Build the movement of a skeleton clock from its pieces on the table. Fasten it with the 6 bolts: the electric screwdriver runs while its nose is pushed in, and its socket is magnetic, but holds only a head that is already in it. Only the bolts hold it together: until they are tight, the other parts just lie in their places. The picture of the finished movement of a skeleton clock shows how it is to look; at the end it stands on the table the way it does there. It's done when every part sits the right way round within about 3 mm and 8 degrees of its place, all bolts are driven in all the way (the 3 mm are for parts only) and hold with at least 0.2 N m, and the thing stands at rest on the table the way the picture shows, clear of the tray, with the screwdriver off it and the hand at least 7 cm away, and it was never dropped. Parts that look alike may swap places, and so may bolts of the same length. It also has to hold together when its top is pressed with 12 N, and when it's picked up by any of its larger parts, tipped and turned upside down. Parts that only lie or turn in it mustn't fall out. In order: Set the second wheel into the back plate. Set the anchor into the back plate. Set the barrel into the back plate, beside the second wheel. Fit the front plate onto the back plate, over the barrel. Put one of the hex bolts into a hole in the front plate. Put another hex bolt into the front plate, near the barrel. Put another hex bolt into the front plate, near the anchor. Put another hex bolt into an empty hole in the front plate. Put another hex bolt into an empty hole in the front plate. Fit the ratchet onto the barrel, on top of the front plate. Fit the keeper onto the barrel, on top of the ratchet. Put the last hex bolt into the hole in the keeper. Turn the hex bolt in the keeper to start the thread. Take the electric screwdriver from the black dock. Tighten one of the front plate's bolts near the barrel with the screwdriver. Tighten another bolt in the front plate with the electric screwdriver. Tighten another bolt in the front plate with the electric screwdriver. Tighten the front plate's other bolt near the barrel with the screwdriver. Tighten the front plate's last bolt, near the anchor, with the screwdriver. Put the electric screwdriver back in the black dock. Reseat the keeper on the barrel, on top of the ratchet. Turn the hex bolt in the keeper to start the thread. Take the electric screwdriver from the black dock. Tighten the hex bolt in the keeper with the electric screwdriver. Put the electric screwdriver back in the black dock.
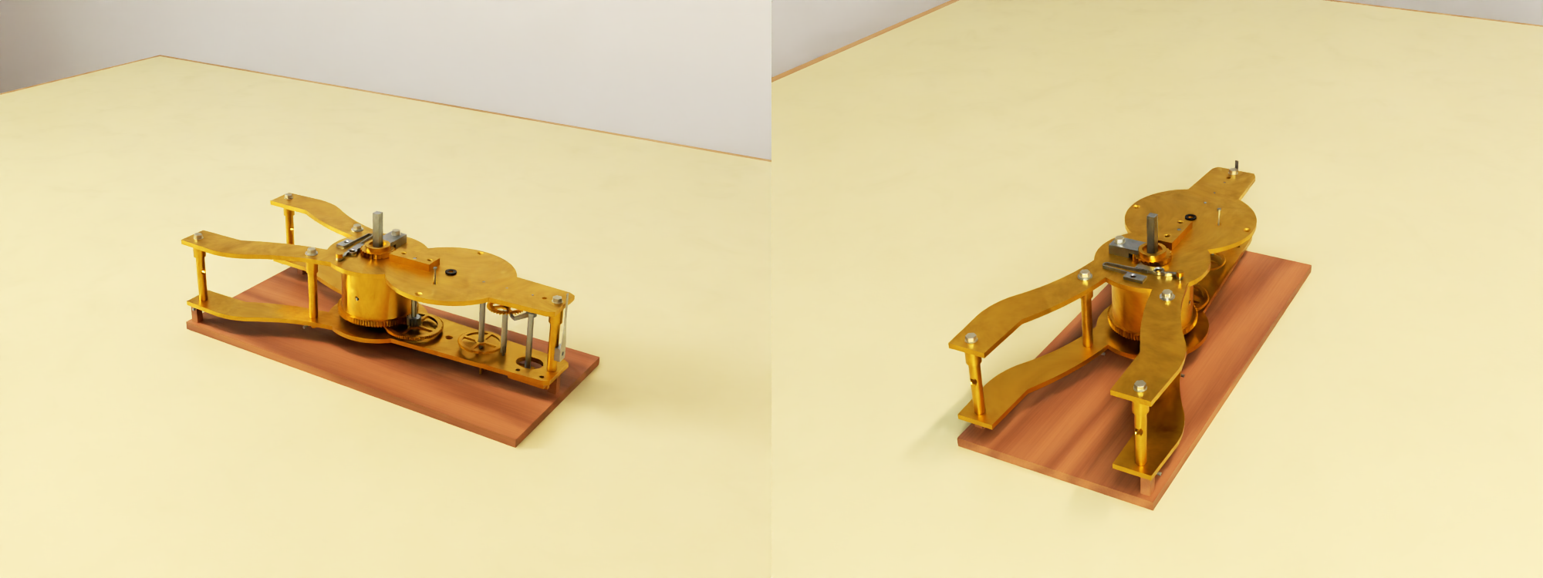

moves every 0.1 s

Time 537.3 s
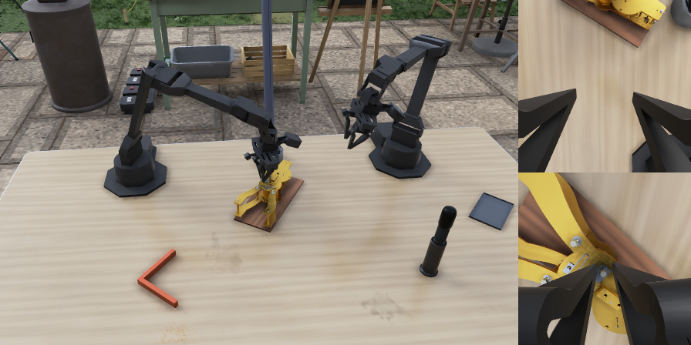C537 R500708516498600498482502598012 L562675516475597500500501600054

R503489498499480498500
R504489498500454498500
R503489498500438499500
R504489498500432499500
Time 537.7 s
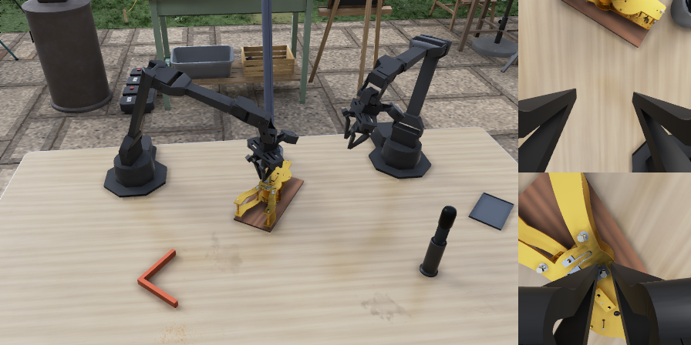C537 R499708516498600498447501585012 L562675516475597500500501600054

R504489498500431499500
R504489498500430499500
R504489498500430499500
R504489499500430499500
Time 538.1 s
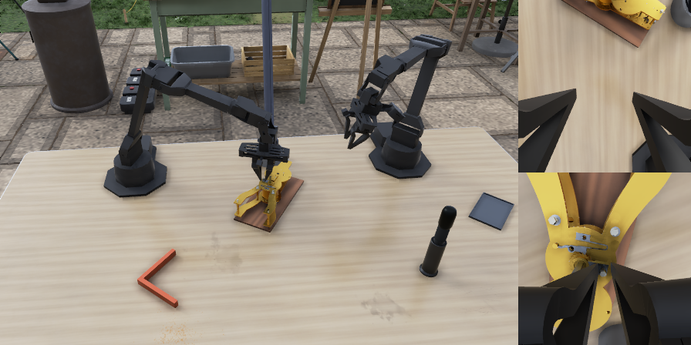C537 R499708516498600497402498520012 L562675516475597500500501600054

R504489499500430499500
R504489499500430499500
R504489499500430499500
R504489499500430499500
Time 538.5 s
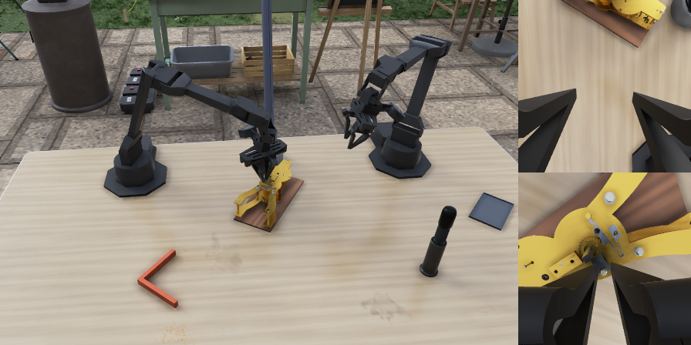C537 R499708516498600498419497442012 L562675516475597500500501600054

R504489499500430499500
R504489499500430499500
R504489499500430499500
R504489498500430499500
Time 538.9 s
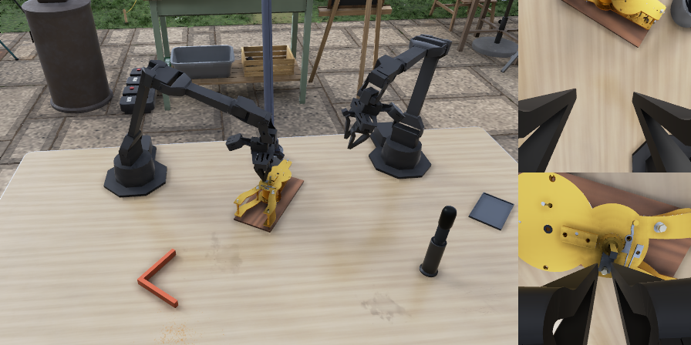C537 R499708516498600498487497401012 L562675516475597500500501600054

R504489498500430499500 L500492499
R503489498500430499500
R503489498500430499500
R503490498500437499488
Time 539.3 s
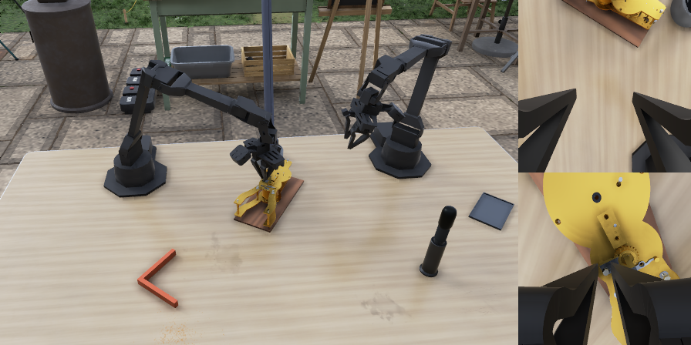C537 R499708516498600498564500423012 L562675517475597500500500600054

R502493499500457499500
R501496500500485499500
R500496500500520499500
R500497500499547498500
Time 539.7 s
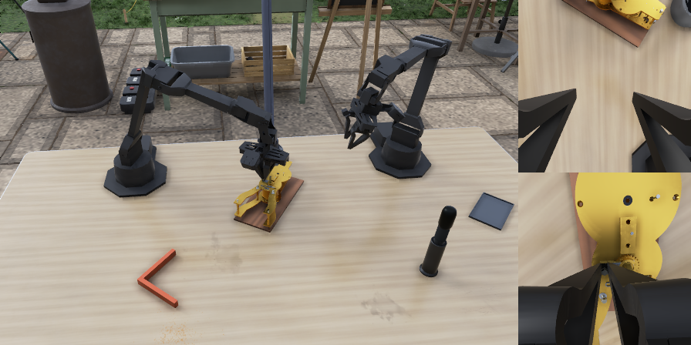C537 R500708516498600497583500444006 L562675517475597500500500600054

R500497500499563498500
R501497500499568497500
R501496500499570497500
R501496500499570497500
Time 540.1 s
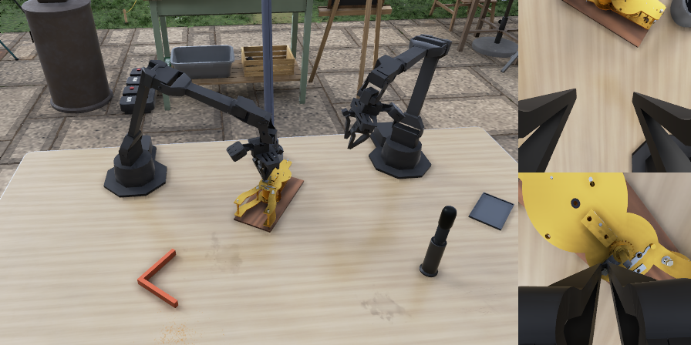C537 R500708516498600498532498405006 L562675517475597500500500600054

R501496500499570497500
R501496500499570497500
R501496500498570497500
R501496499498570498500
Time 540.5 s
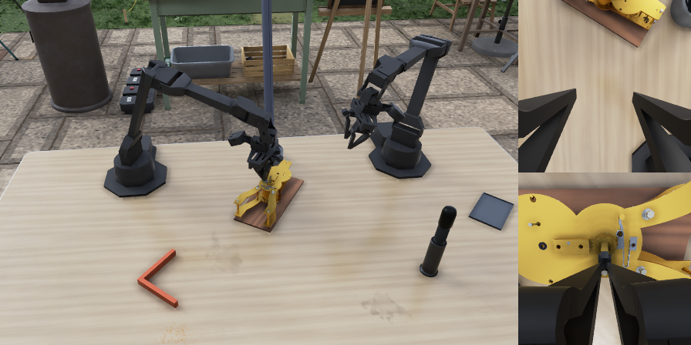C537 R500708516498600498443497418006 L562675517475597500500500600054

R500496499498570498500
R500496499498570498500
R500496499498570498500
R500496499498570498500
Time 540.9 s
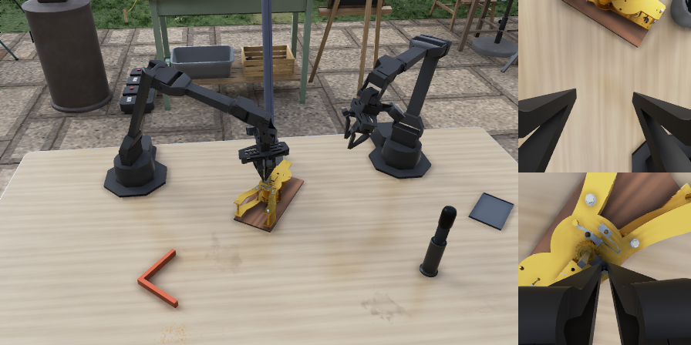C537 R500708516498600498403498475006 L562675517475597500500500600054

R500496499498570498500
R500496499498570497500
R500496499498570498500
R500496499498570498500
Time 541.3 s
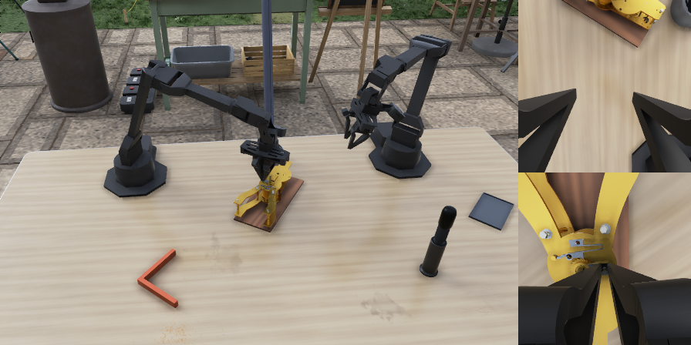C537 R500708516498600498422500562006 L562675517475597500500500600054

R499496499499570498500
R500495499499563498514
R501492498499543497506
R501489498
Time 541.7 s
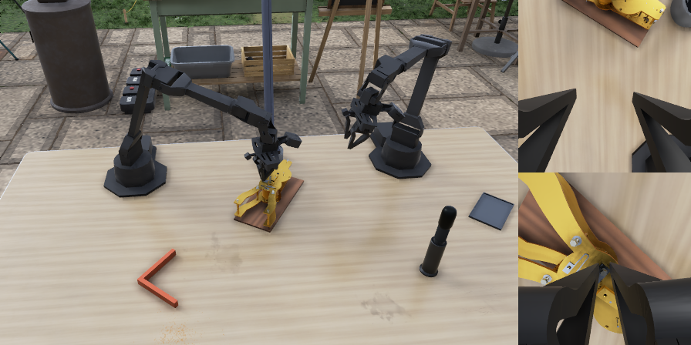C537 R500708516498600498477502597010 L562675517475597500500500600054

R503489498499508497500
hold
hold
hold
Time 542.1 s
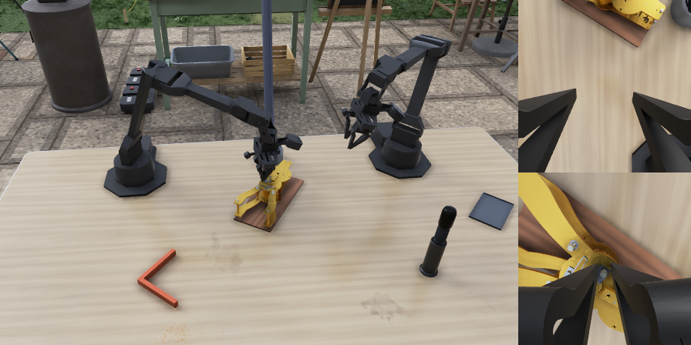C537 R499708516498600498489502599012 L562675517475597500500500600054

hold
hold
hold
hold
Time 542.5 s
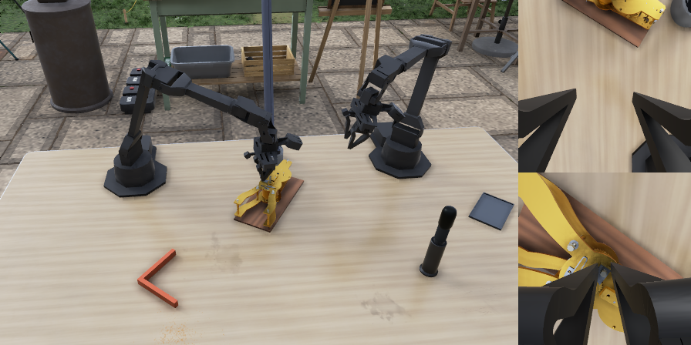C537 R499708516498600498489502599012 L562675517475597500500500600054

hold
hold
hold
hold
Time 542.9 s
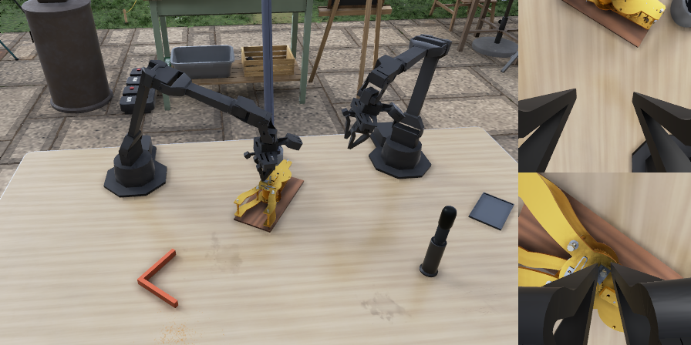C537 R500708516498600498489502599012 L562675517475597500500501600054

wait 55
R503488498 L500493498498499502500
R504481498499500496500 L502494496497496501500
R504474499499500495500 L506495492497492501500
R505466498 L510497487496486500500
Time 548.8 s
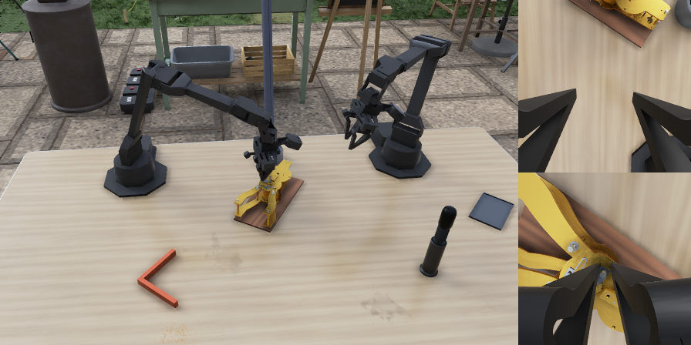C537 R499708516497600498489502599012 L562675516475597498497501600054

R505458498 L515499481494481499500
R503450498499497494500 L520500474492476498500
R500445497499493494500 L523501470491472498500
R497444495499486494500 L526501466489468499500
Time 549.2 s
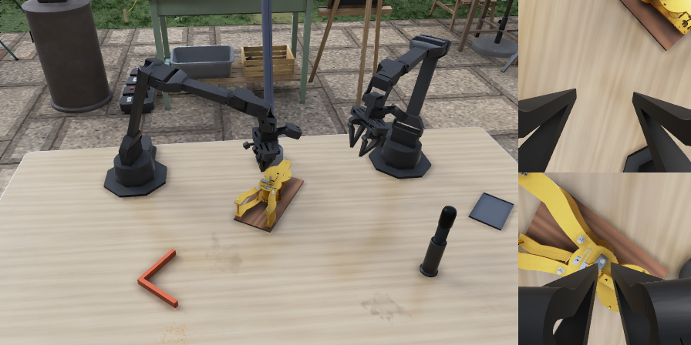C537 R499698516498600498484502599012 L568677508481597486470508595054

R493447493500480494500 L528500464488466499504
R489453492500475495500 L530499463487466500500
R485459492500471495500 L531497463486467501500
R485462492500468495500 L532498463485467502500
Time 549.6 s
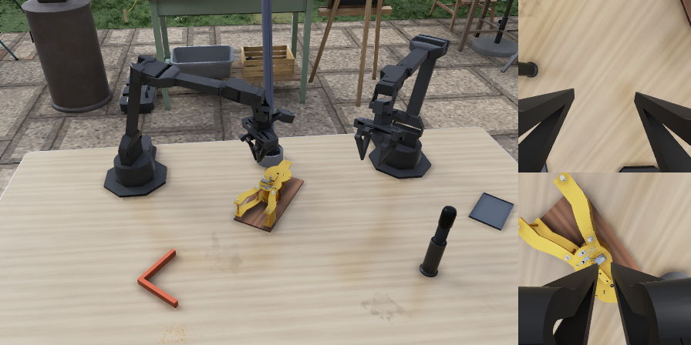C537 R495688514500600499455501589012 L577679497491595470437518575058

R484465492500466494500 L532498463485467503500
R483470492500465495500 L532497463484468504500
R482473492500466494500 L532497462483468505500
R483475492499466494500 L533496462482469506500
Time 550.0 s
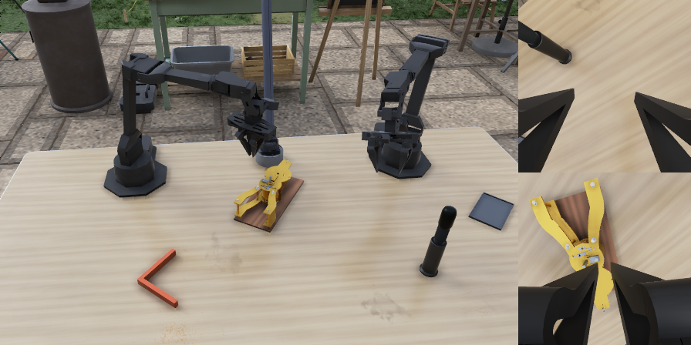C537 R491683512503600500427502568012 L585680487500589455416524548058

R483477493499466494500 L533495461482470507500
R484478493498466494500 L533493460481472508500
R484480494498466494504 L533491458480473510500
R484481494497466493500 L532488455478474511500
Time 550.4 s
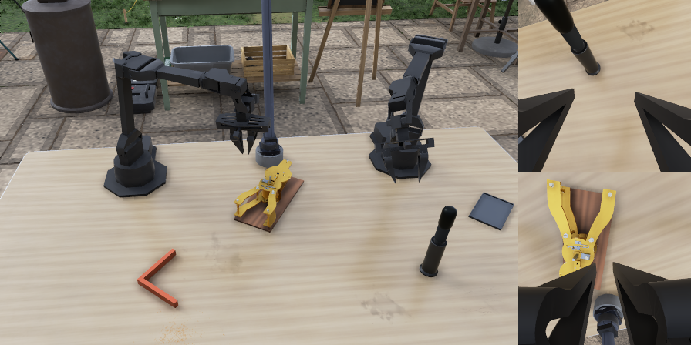C537 R486679510505600502406505534016 L595679475510580441403522513058

R484482494497466493504 L532487450478475513500
R484483495497466493500 L531489445479478513500
R484484495497466493504 L529492441482482512500
R484485496496466493500 L524494440486488509500
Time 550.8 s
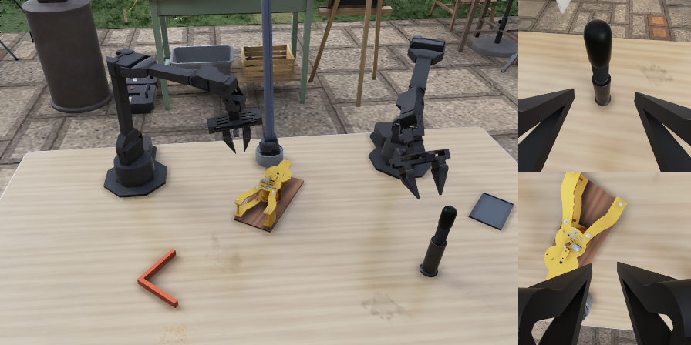C537 R482677509509600503401509494024 L605678460517568429402507483058

R484486496496466493503 L519497443490494505500
R485487496495466493500 L515499449
R485488496495466493504 L512499456
R485488496495466493500 L509497465
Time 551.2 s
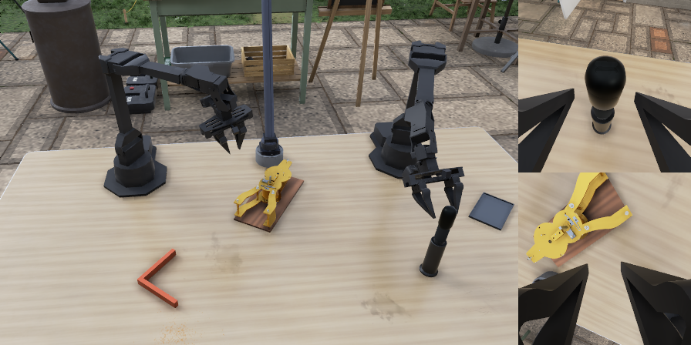C537 R477675507513599504414513450031 L611681443518564426403502478058

R485489496494466493504 L506495474497500501500
R485489496494466493500
R485490497493467493504
R485491497493467493500
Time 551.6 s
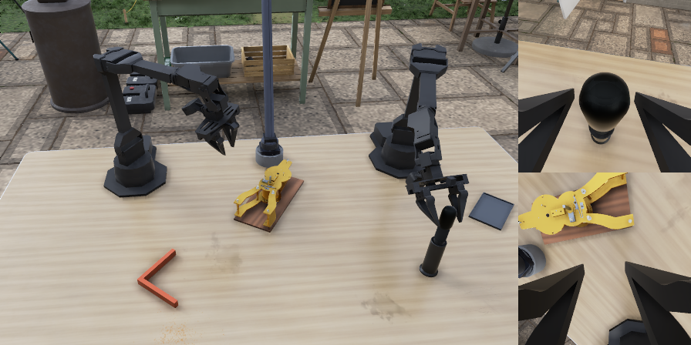C537 R472675506516599504441513420039 L611683439518565426403502478058

R485491498493467493504
R486492498493466493500
R486492498492467493503
R486493498492468493500
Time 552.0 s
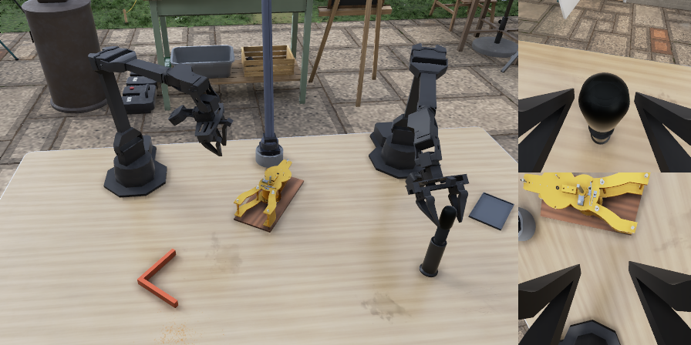C537 R468675506520598504477509403046 L611683439518565426403501478058

R487494498492471493504
R489494498493474494500
R491494499494479495504
R493494500495484496500
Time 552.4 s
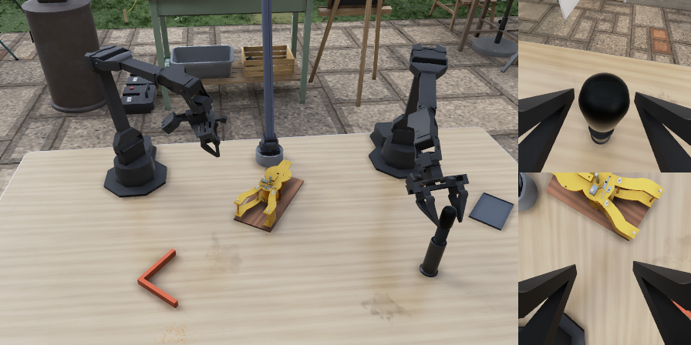C537 R465675505522597504507503400054 L611683439518565426403501478058

R495493500496490496500
R497493500
R498493500498498497500
hold
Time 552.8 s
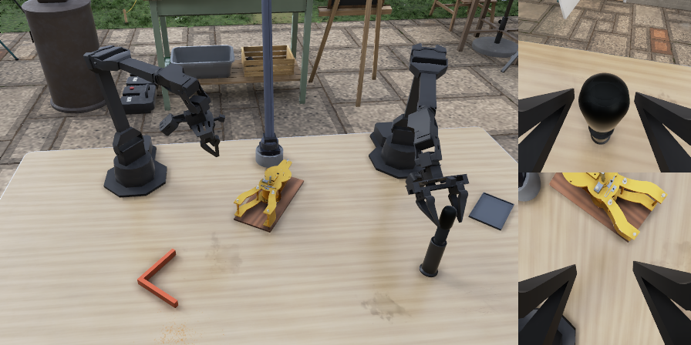C537 R464675505523597504513501401054 L611683439518565426403501478058

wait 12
L501489495497500500460
L501489495497500500460
L501489495497500500460
L501489495497500501460
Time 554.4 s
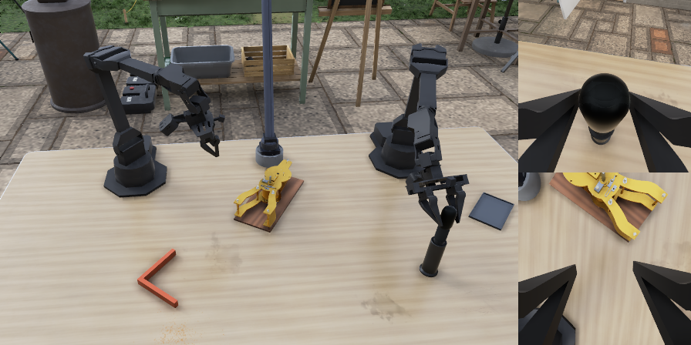C537 R464675506523597504513501401054 L611683439518564426403502478039

L501489496497500501461
L501489496
hold
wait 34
R500494499497498498500 L500481496496500500500
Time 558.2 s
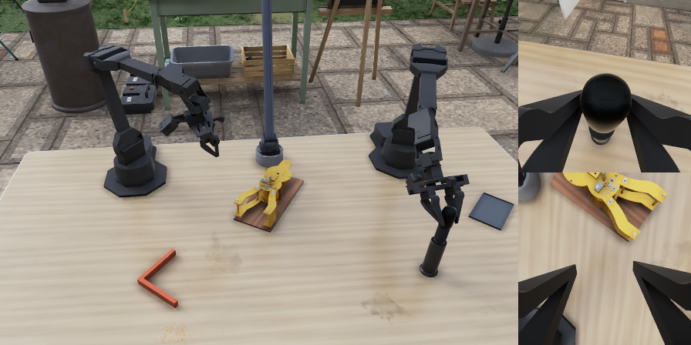C537 R464675506523597504513501401054 L612683439518565426403502478034

R500497499495496499500 L500472497494501501500
R498501497491493501500 L500466497
R497506497487490504500 L500463497493501501500
R497509495483486506500 L500459498
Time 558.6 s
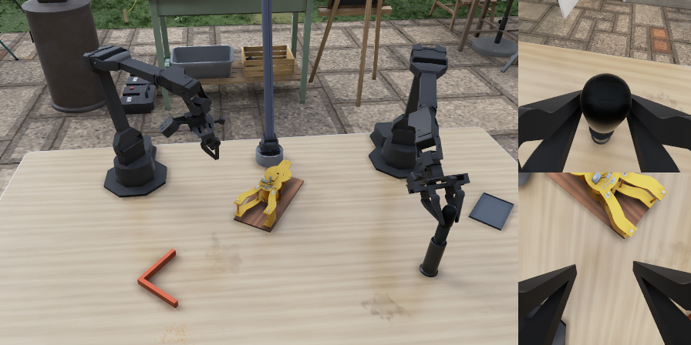C537 R463678504519598497520493402054 L611681439518565426402502478034

R497511493479482507500 L501457498
R497512491477479508500 L501454498
R498511490475477509500 L501451498
R500508490475476508500 L501445498493500501500
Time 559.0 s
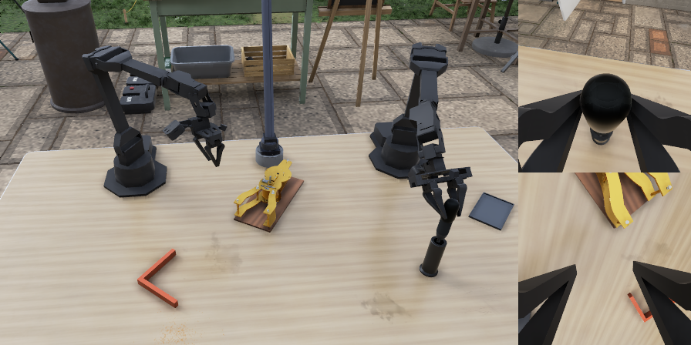C537 R462683501511597478543475413054 L611676439518565426402502478034

R503505491475474508500 L501439499
R506502492475473508500 L500432500
R508500494476473508500 L500427502
R511498496476472507500 L500425503
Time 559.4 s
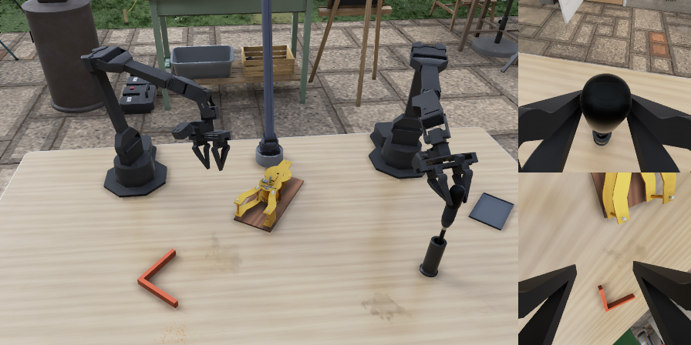C537 R463686499510590457568462437054 L612664439518564426402502478034

R512497498477471507505 L500425504
R515496500478471507500 L498431502494501501500
R516494502478471507503 L495440501495502501500
R518493506479470506500 L487446502496504501500
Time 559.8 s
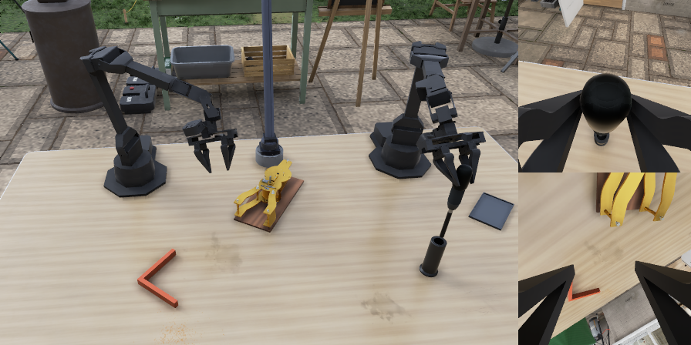C537 R467687499516581443585459466058 L612652439518564425402502478034

R519494509479470506500 L477451504496507501500
R520493513480469506500 L462456506497511501500
R521493516480469506503 L448461509497516501500
R522493519480469506500 L437465513497519501500
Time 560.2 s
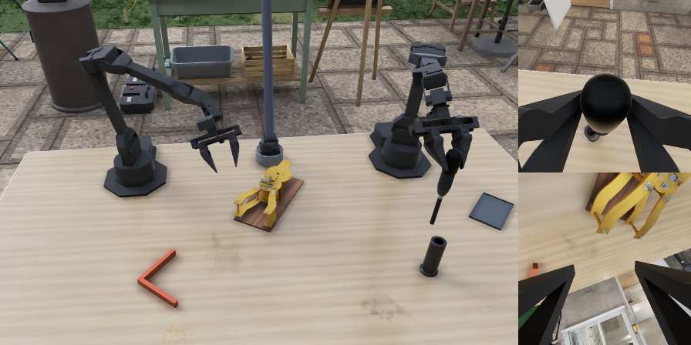C537 R473688502530570435593464504058 L603642440511565425401502487034

R522494522481469506504 L430469517497521501500
R522494525481469506500 L427473520497522501500
R521495528481469506500 L427476522497522502500
R519496529482470506500 L428479524497522502500
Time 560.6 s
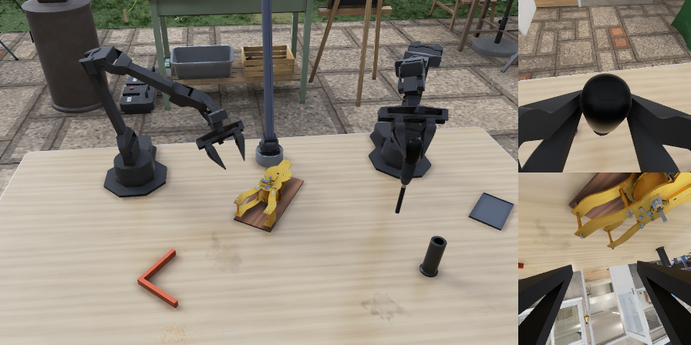C537 R480688510548559435587478545062 L579638446492566425401502513034

R518497530483471506503 L430481526496522502500
R515498529485474505500 L432485529496522502500
R512499526487477504500 L433490532497523502500
R509499522490482503500 L435493535497522502500
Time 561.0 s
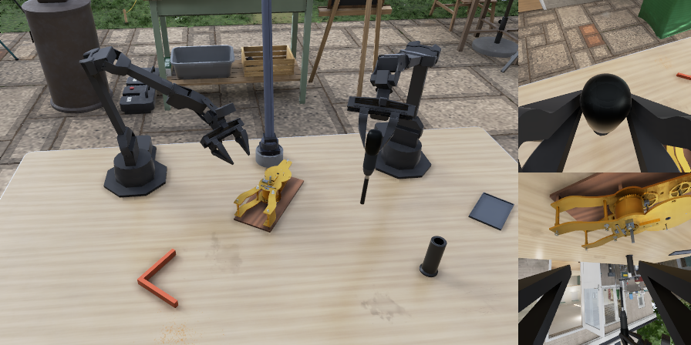C537 R484689518560553441574491567065 L560638454476566429406502533034

R506498516492486502500 L436495537498522501500
R504497510495491501500 L437496540497522501500
R502496506 L438497542497522502500
L440498544497521503500
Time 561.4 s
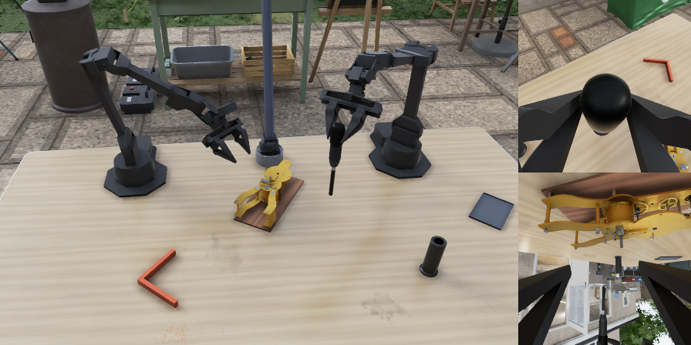C537 R485690521565552445566497575065 L540640465461566436416502554034

L443499545497521503500
L445501547497520503500
L446503549497520503500
L448506551498520503500
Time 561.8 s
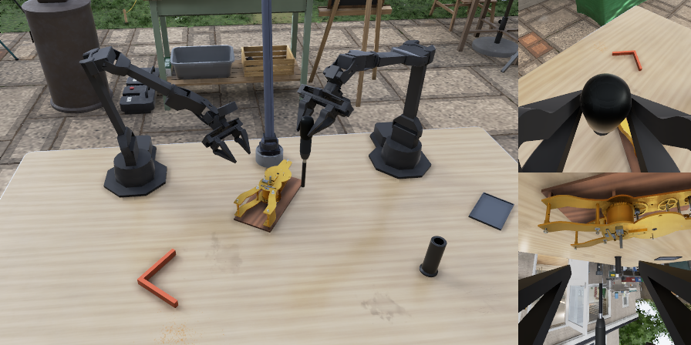C537 R485690522565552445566498575065 L523643479447565446430502571034

L450510552498519503500
L456514550498518503500
L462517545498516504500
L471520536498512504500
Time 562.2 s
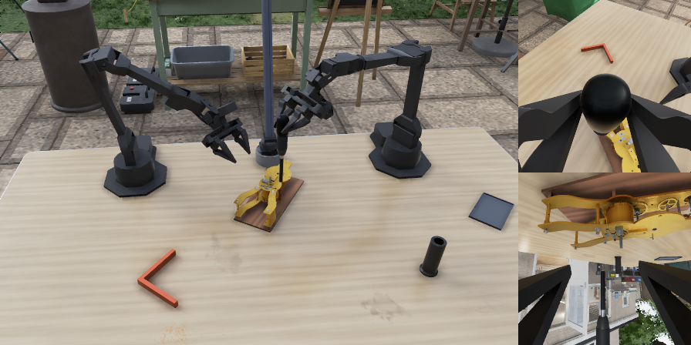C537 R485690522565552445566498575065 L507652496436565458447502584034

L480521525498508504500
L488518515498505503500
L493512507
L496504503
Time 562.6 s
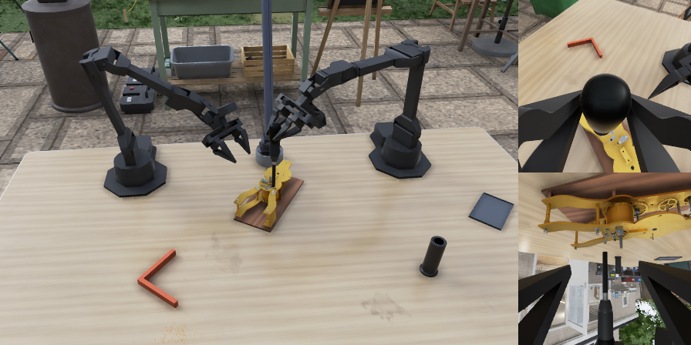C537 R485690522565552445566498575065 L504660501434565462451501587034

hold
hold
L498489502
hold
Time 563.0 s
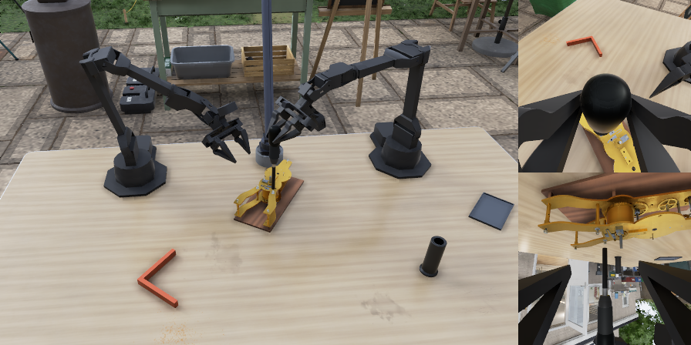C537 R485690522565552445566498575065 L504662501434565462451501587034

hold
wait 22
L497487501
L496487501
hold
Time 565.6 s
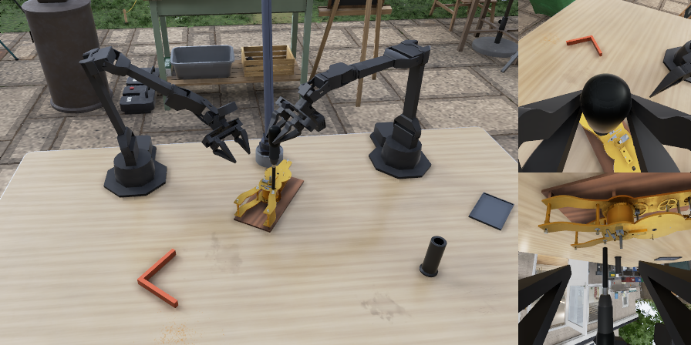C537 R485690522565552445566498575065 L504663501434565462451501587034

hold
L496485501
hold
L496484501
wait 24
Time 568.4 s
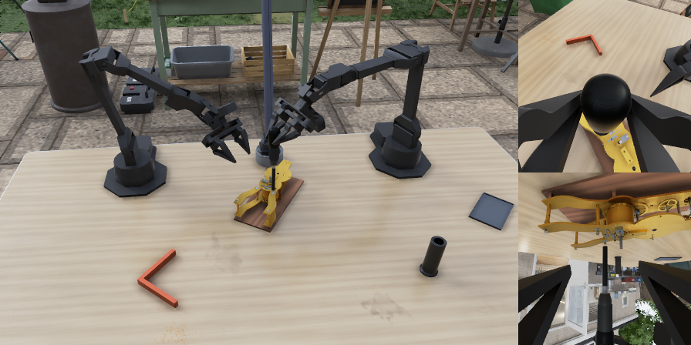C537 R485690522565552445566498575065 L504664501435565462451501587034

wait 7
L498484502
L499485503
L499487503
hold
L499486502
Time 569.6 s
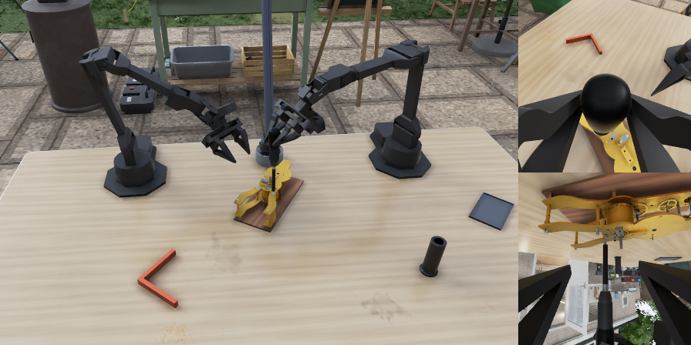C537 R485690522565552445566498575065 L504665501435565462451501587034

L499485502
L499485502
hold
hold
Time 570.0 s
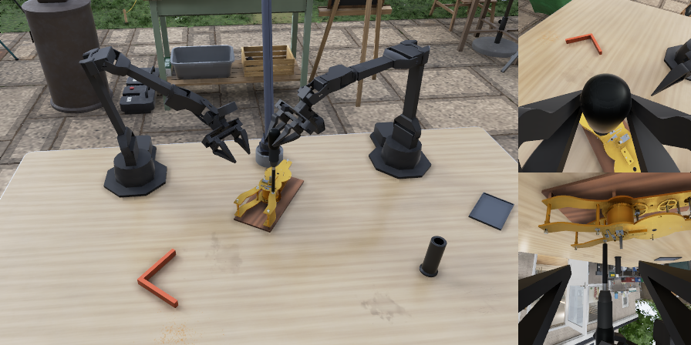C537 R485690522565552445566498575065 L504665501434565462451501587034

hold
hold
hold
hold
